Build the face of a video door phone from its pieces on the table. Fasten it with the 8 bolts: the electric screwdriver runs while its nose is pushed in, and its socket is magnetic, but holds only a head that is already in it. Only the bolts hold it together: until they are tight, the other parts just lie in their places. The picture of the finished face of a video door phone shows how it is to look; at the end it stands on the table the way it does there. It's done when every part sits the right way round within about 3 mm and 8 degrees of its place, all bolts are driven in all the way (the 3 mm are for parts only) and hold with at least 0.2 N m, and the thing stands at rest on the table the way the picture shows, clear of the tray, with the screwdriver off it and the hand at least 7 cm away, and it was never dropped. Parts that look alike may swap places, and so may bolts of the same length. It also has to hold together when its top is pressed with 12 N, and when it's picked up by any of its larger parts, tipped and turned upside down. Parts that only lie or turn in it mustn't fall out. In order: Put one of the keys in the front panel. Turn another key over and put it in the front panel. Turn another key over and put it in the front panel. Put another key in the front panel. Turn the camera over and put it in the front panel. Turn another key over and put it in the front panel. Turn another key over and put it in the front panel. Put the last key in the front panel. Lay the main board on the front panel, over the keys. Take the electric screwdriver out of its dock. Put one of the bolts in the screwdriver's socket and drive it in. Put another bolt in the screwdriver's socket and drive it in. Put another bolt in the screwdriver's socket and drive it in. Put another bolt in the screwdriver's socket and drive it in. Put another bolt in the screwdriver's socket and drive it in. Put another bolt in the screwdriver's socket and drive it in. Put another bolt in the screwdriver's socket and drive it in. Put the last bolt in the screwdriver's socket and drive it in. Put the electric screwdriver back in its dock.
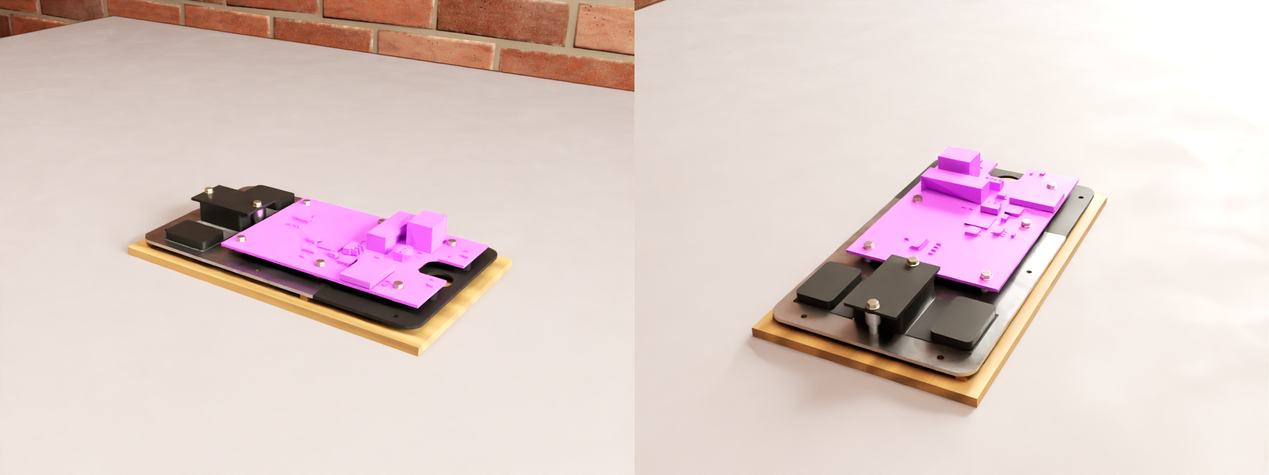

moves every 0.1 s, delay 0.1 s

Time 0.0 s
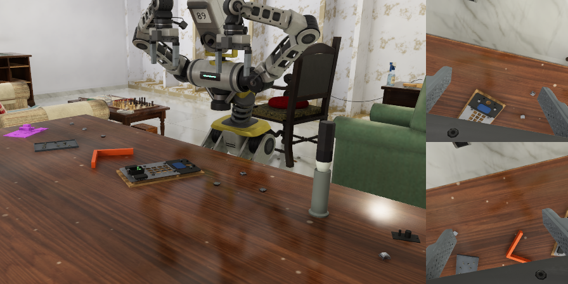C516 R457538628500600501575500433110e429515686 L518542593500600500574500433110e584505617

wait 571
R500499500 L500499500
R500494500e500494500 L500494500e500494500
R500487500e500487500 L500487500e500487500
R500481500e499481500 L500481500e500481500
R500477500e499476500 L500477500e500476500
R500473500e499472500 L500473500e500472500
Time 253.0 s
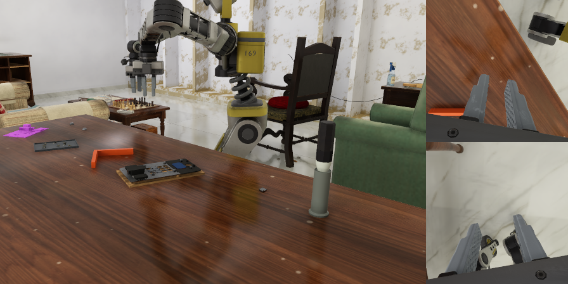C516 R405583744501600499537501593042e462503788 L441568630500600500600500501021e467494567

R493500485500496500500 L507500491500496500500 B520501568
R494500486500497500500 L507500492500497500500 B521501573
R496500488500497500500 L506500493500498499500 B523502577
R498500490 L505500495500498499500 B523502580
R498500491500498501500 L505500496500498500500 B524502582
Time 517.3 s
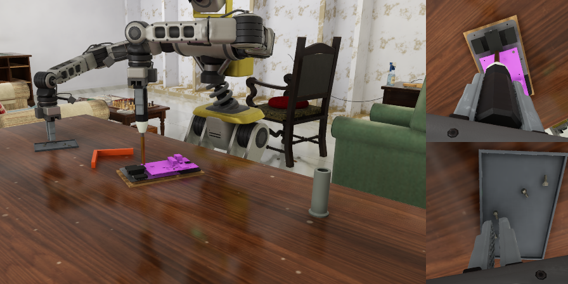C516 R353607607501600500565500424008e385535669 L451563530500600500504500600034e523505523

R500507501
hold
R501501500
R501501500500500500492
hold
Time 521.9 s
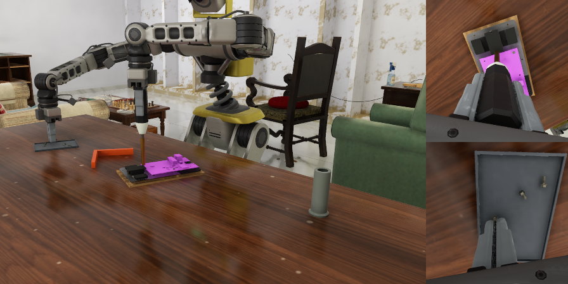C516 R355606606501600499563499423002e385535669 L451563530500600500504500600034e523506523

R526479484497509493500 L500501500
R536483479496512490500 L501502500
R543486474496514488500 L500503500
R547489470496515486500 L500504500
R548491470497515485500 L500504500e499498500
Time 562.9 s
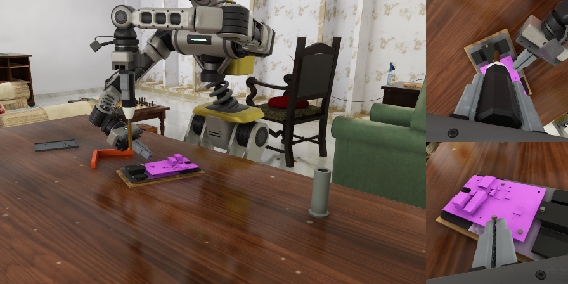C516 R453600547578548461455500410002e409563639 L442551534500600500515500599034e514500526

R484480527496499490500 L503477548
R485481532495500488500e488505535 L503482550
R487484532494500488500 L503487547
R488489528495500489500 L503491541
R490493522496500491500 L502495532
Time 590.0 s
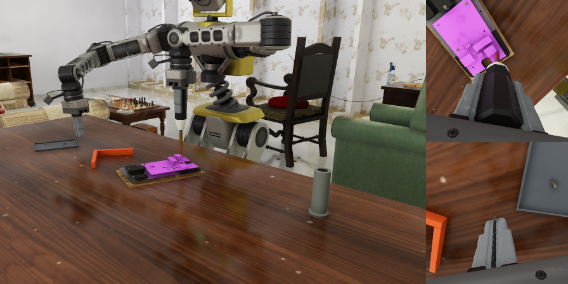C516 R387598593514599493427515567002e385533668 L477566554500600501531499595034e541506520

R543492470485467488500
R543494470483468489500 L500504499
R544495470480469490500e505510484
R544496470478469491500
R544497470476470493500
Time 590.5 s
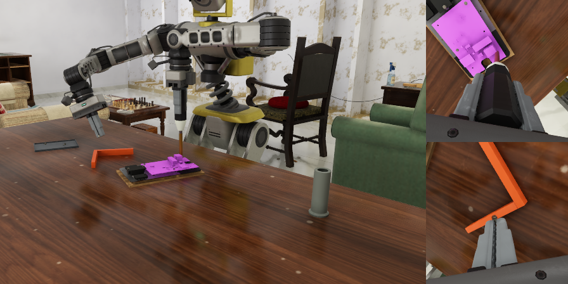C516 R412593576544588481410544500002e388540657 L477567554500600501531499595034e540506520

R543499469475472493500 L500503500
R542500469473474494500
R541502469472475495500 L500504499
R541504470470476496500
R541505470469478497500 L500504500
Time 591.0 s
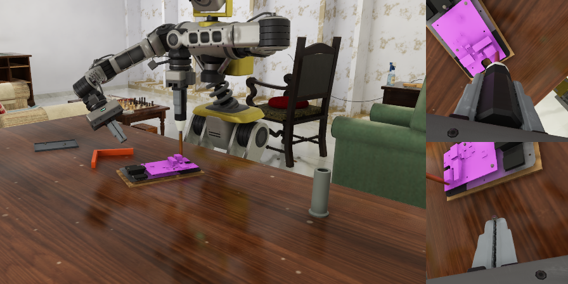C516 R435593559565570469431537438002e396551647 L477567554500600501531499595034e540507520

R538507472471482497500
R534508476475485498500
R527510481480489499500
R520512485486493500500 L501504500
R514514490492496500500
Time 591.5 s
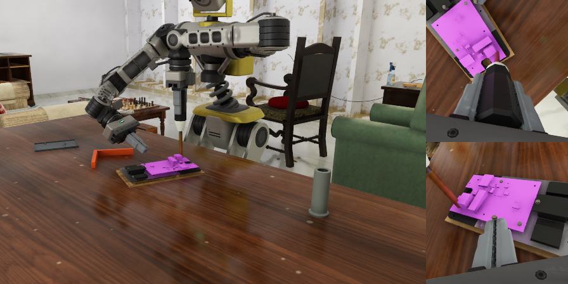C516 R452598546577551462453504412002e407561638 L477567554500600500531499595034e540507520

R509513495
R505511498 L500504500
R502508499
R501505499 L500504500
R500503500
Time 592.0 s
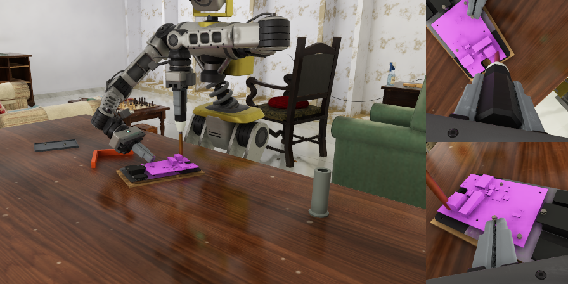C516 R456603544578550461455500411002e411563636 L477567554500600500531500595034e540507520

L500504499
hold
hold
L500504500
hold
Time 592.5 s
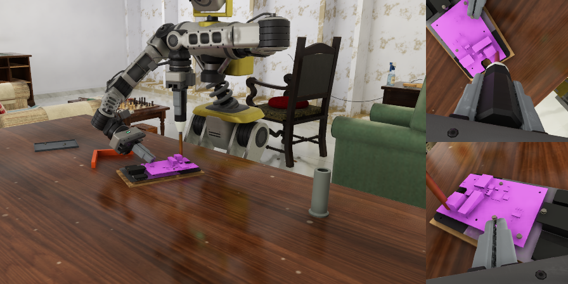C516 R456603544578549461455500411002e411564636 L477568554500600501531499595034e540507520

hold
hold
hold
hold
hold
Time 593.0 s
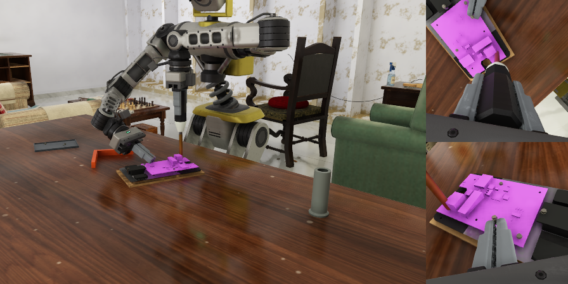C516 R456603544578549461455500411002e411564636 L477568554500600500531499595034e540507520

hold
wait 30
L500502500
L500500500
L500495500
L500488500
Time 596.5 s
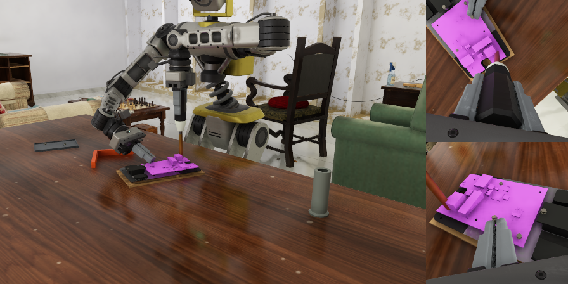C516 R456603544578549461455500411002e411564636 L477567554501600500531500595034e540506520

R499500501 L499479500
R497497502 L496471501
R494491506500500499500 L489467504
R491484511499500497500 L482466507e481479505
R487480517497499494500 L472469510
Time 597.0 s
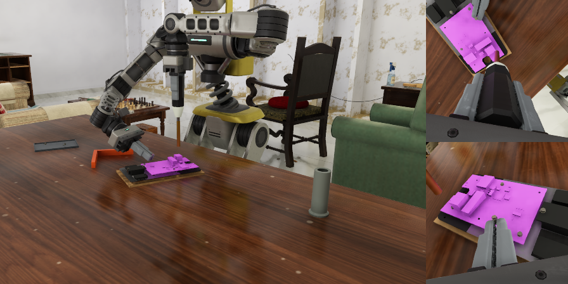C516 R454600546578549461455500411002e409563638 L474554555500600501531499595034e538502521

R485478523496499492500 L464473512
R483480529495499490500 L457478515
R484483533495500488500 L455482518
R486487531495500488500 L458488517
R489491526495500490500 L465493514
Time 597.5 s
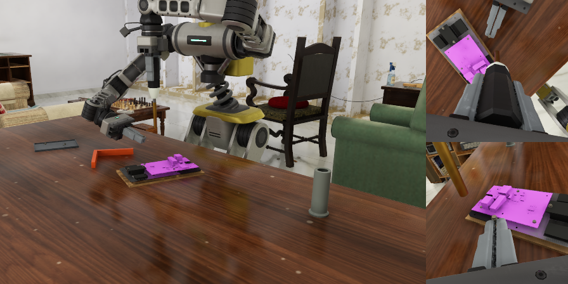C516 R445590561585530458455500410002e404565656 L451542564501600500531499595034e514493529

R492495519496500492500 L475496509
R495498512498500495500 L485498506
R497499506499500498500 L493499502
hold
L500499500
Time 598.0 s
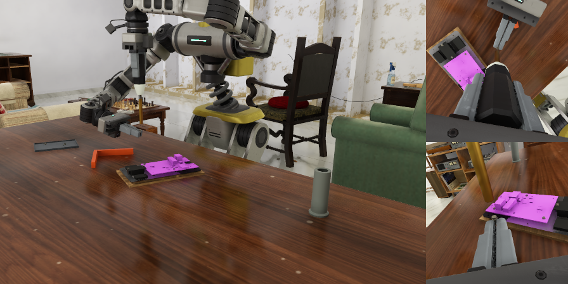C516 R443588567587521456455500411002e404567662 L444541566500600500531500595034e507492532

hold
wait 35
L500499500500499500500
L499501500500497500500
L498504501500495500500
L497507502500492500500
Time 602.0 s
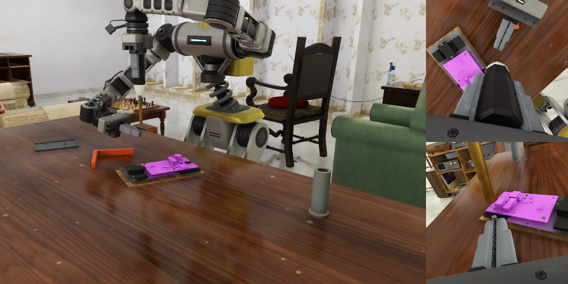C516 R443588567587521456455500411002e404567662 L443542567500600500528500596034e506492532

L497508501500492500500
L498507501500495500500
L500505501500497501500
L500503501
L500501500500503500500
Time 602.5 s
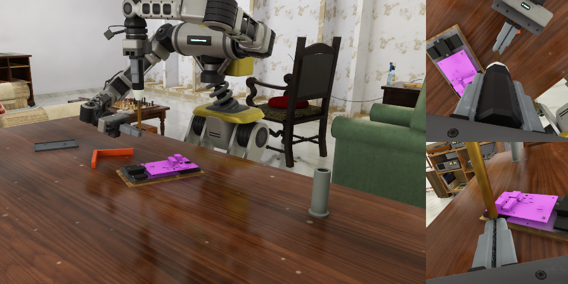C516 R443588567587521456455500411002e404567662 L442546567500600500518500598034e506494532

L500500500500510499500
L500501500500516500500
L500501500500519500500
L500500500500513501500
L500499500500496500500e501496501
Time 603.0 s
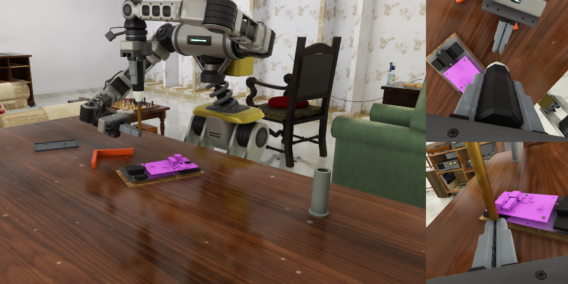C516 R443588567587522456455500411002e404567662 L442547567501600500540499591034e505495532

R501499500 L500499500500486500500
L500498500500489500500
L500498500
L500498500
hold
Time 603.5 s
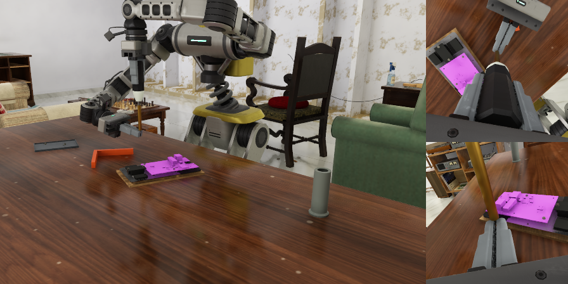C516 R443588567587521456455500411002e404567662 L442546567501600500529499596034e505494532

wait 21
R500500500500500500514
R500501500500500500507
hold
hold
hold
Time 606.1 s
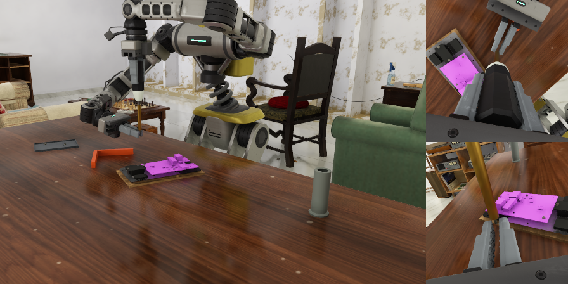C516 R443588567587521456455500411008e404567662 L442546567500600500529499596034e505494532

R498499501 L500498500
R495498503 L500497500
R488499506498499504500 L502495499
R481500510496497509500 L504494498
R470501514494494516500 L509495494
R461502517492490523500 L516498490
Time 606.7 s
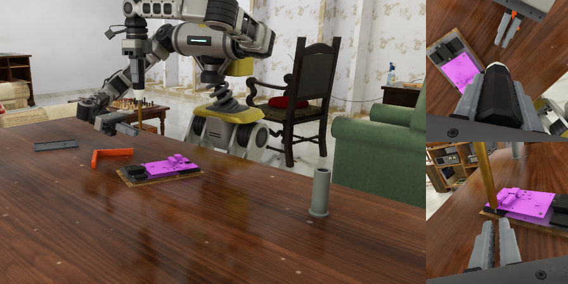C516 R438588570587525457457495410008e402565664 L443545567500600501529499596034e506493532

R454505519490486529500 L525502484
R450507521488483533500 L533506478
R447507523488480535500 L540509473
R446507524489477535500 L544511472
R447508524491475534500 L544512472
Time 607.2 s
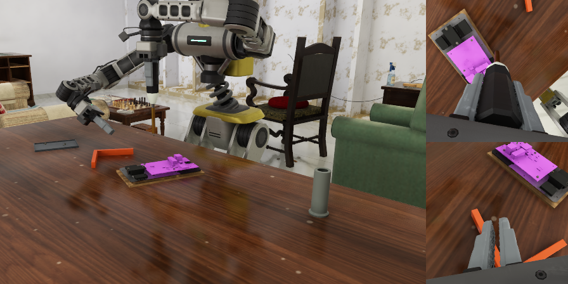C516 R411591582570566472500461408008e392551666 L460548555500600500529500596034e527497523

R448509523493473533500 L542511471e550509493
R447509523496471533500 L539510473
R445509523498470532500 L535511476
R447509522500471529500 L528514481
R450510521502472526500 L521516486
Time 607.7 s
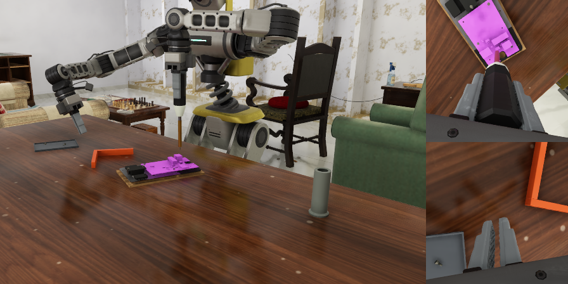C516 R385595593534593489560469426008e388543668 L479554542500600501529499596034e548502521

R459510518503476521500 L513516491
R469509513502482516500 L506514496
R480507507501489510500 L502510499
R490506504501494505500 L501507500
R497504501
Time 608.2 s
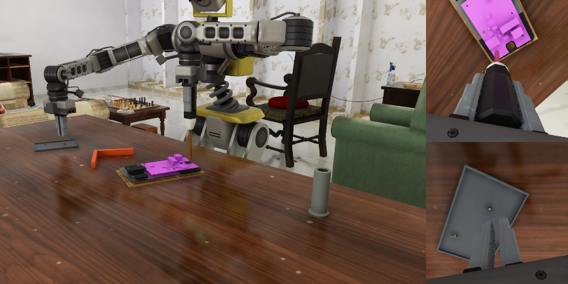C516 R365600601502600500590498456008e387539670 L485562538500600501529499596034e555507522

R500502500500500501500 L500500500
hold
hold
hold
hold
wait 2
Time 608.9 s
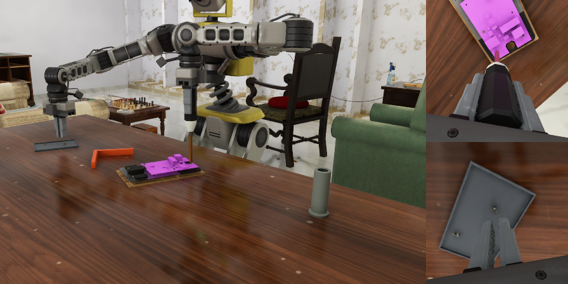C516 R365601601500600500590500457008e387539670 L485563538500600501529499596034e555507522

hold
hold
hold
hold
L500499500
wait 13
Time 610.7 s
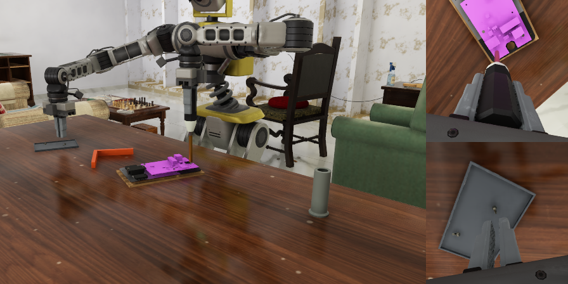C516 R365601601500600500590500457008e387539670 L485563538500600501529499596034e555507522

hold
hold
hold
hold
hold
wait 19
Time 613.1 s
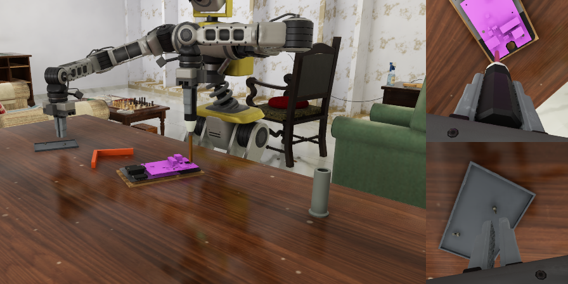C516 R365601601500600500590500456008e387539670 L485563538500600501529499596034e555507522

hold
hold
hold
hold
hold
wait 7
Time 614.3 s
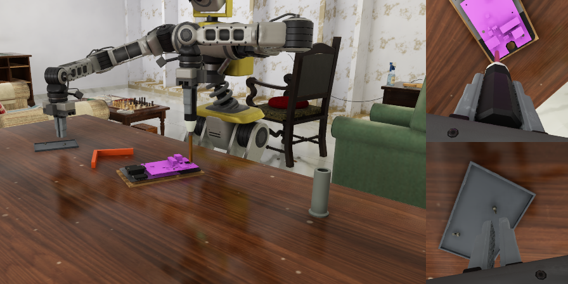C516 R365601601500600500590500456008e387539670 L485563538500600501529499596034e555507522

hold
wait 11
R500502500 L500500500
R500505500 L500501500
R500510500 L500502500
R500514500500499500500 L500502500
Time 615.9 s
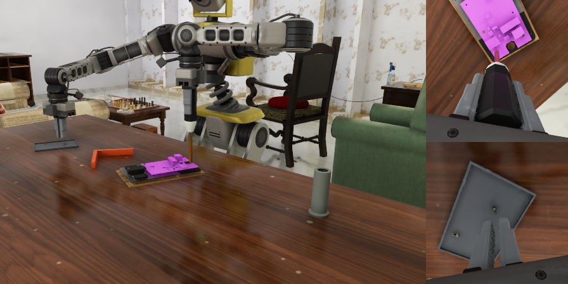C516 R365603601500600500590500456008e387540669 L485564538500600500529499596034e555507522

R500515500 L501502500
R500513501 L501501500
R500510500 L500500500
R500506500
R500503500
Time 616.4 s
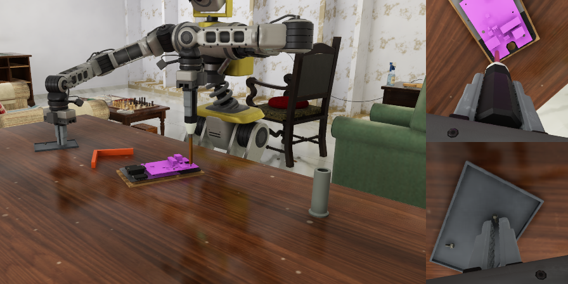C516 R365609601500600500590500457008e388542669 L485565538500600501529499596034e556508522

hold
hold
R500500500500500500492 L500499500
hold
hold
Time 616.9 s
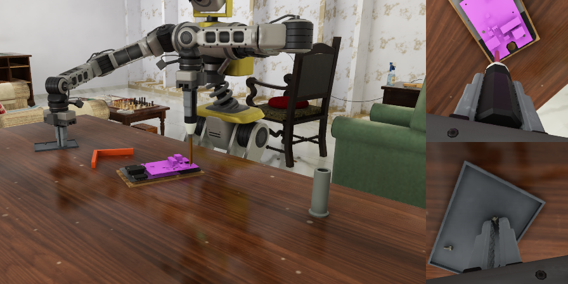C516 R365610601500600500590500457001e388542669 L485565538500600501529499596034e555508522

hold
hold
hold
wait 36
R500498500
R500494500 L500500500
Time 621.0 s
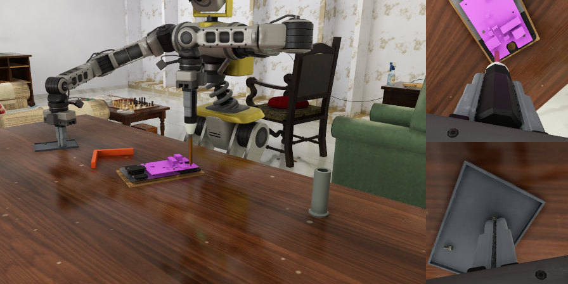C516 R365609601500600500590500457002e388542669 L485565538500600501529499596034e556508522

R502489499500501499500 L500501500
R506484496500503498500 L500502500
R513481492499507496500 L500502500
R522480486498511493500 L500502500
R532482480497515490500 L500503500
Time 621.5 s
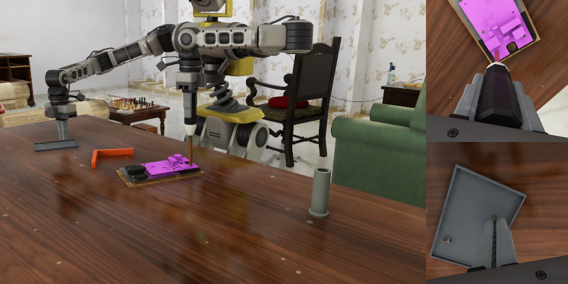C516 R369602599504600499587496451002e387541668 L485566538500600501529499596034e555508522

R541485474497519487500 L500504500
R546488470497522485500 L500504500
R549491469498523483500 L500504500
R550492469499524482500
R551494470501523482500
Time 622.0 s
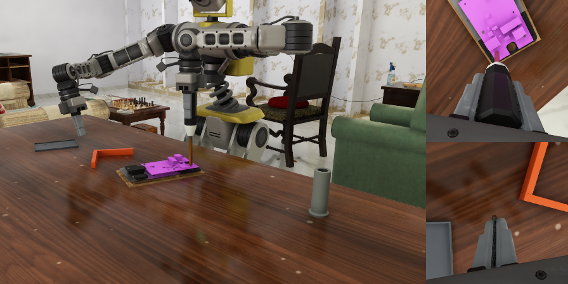C516 R394595583530594487554472421002e389545661 L485567538501600501529499596034e555509522

R550494470502523481500 L500504500
R550496470503522481500
R549497470504521480500
R550500470505521480500
R550501469506520480500
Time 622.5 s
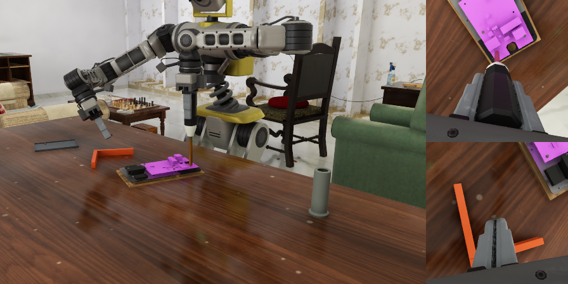C516 R421593567554581476508467406002e395553652 L485567538501600501529499596034e555509522

R550503468507519479500
R548504468507518479500
R547505470508517478500
R545506472509515479500 L501504500
R541509475508513482500
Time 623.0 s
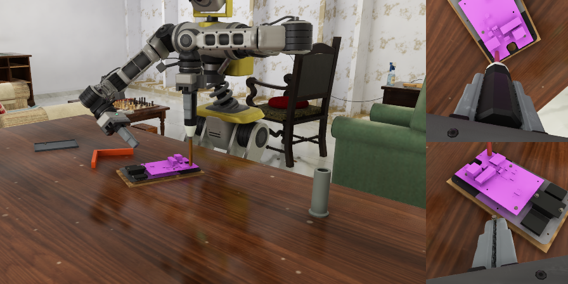C516 R447595550573560466468486406002e407563641 L485567538501600501529499596034e555509522

R534511479506510486500
R526512485505507490500 L500504500
R518512490503505494500
R511513494501502497500
R506512496
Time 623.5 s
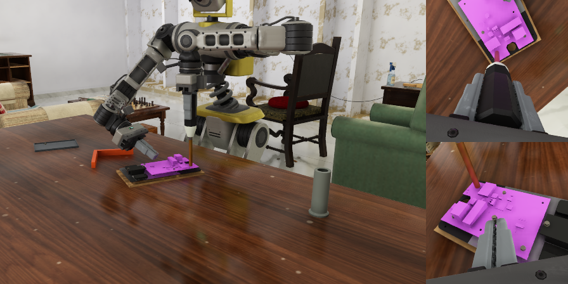C516 R459600543578550461455500410002e415567636 L485567538500600501529499596034e555509522

R503508497 L500504500
R502505499
R500503500 L500504499
R500504500
hold
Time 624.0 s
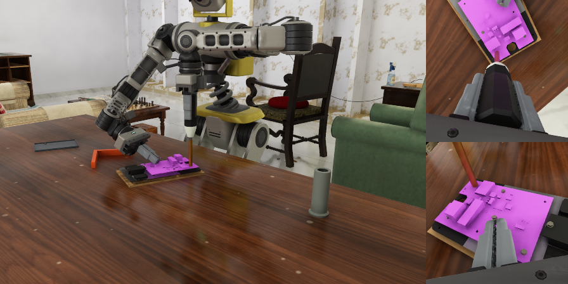C516 R460603542578549461456500410002e417568635 L485567538501600501529499596034e555509522

hold
hold
hold
hold
hold
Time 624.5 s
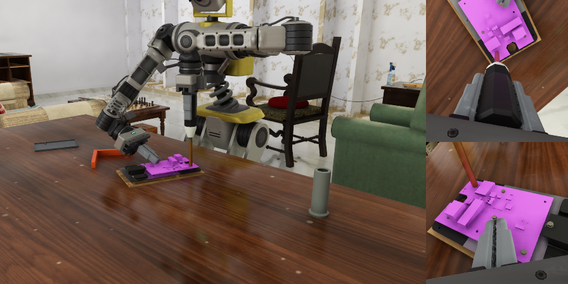C516 R460603542578549461456500410002e417568635 L485567538501600501528499596034e555509522

hold
hold
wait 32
L501502500
L501500500
L500497500
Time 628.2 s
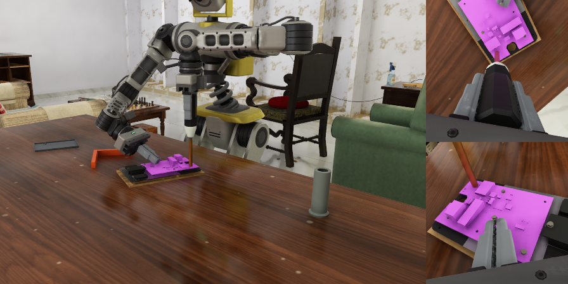C516 R460603542578549461456500410002e417568635 L485567538500600500529500596034e556509522

L499492500e499493501
R499502500 L496484502
R497499501 L492475505
R493492505500500500500 L486472510
R489485510499500498500 L479471516
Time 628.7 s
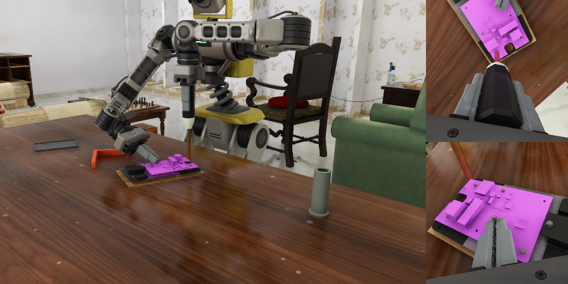C516 R459602543578549461456500410002e415569636 L482558540500600501529499596034e552504522

R485480517498500496500 L472469521
R482478524497499493500 L466469523
R479478530496499490500 L463472524
R478481534495499488500 L461478525
R480487534494500488500 L460484527e454484510
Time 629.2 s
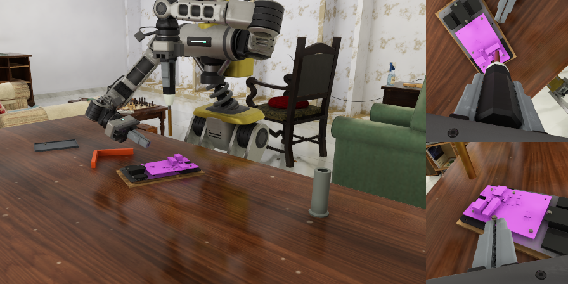C516 R449591556584536459456500410002e409570650 L465544552501600500529499596034e530495523

R482491531494500489500 L459489529
R487495524496500492500 L461493527
R492499516498500495500 L467497522
R496499508498500497500 L475498515
L484499510
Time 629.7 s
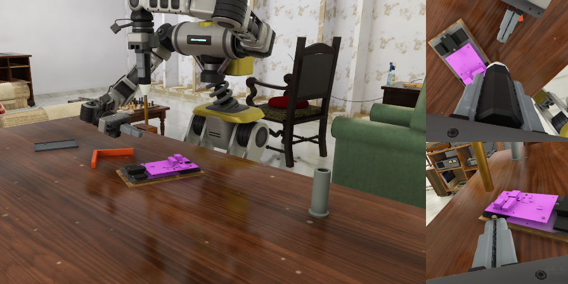C516 R443588567587522457456500410002e409571662 L446541565501600500529499596034e509491531

L492499506
hold
hold
L500499500
hold
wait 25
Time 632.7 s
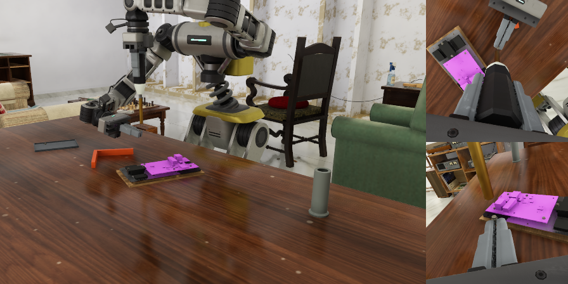C516 R443588567587521456455500410002e409571662 L444541566500600500529499596034e507491532

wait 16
L500500500
L499502501500498500500
L498506501500497500500
L497509502500496500500
L497509502500496500500
L498507501
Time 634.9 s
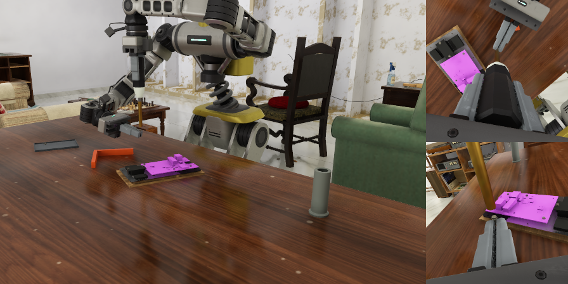C516 R443588567587521456455500410002e409571662 L443544567501600501523499597034e506493532

L499504500
L500502501500499500500
L500501501500503500500
L500501500500511500500
L500500500500517500500
